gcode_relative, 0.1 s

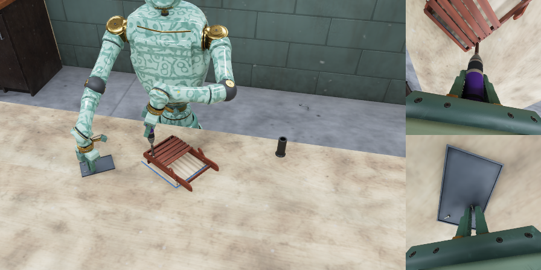R 612 -215 19, -1 -1 -100, 44 90 -1, 10. L 532 40 213, 3 -34 -94, 100 8 0, 32. Base. Camera 1659 533 1214, -74 -17 -65, -22 98 0

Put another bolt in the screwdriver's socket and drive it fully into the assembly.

T1 G91 G1 X0.0 Y0.0 Z-1.9 A0.0 B0.0 C0.0 S9.8
T2 G91 G1 X0.0 Y0.0 Z0.0 A0.0 B0.0 C0.0 S0.5
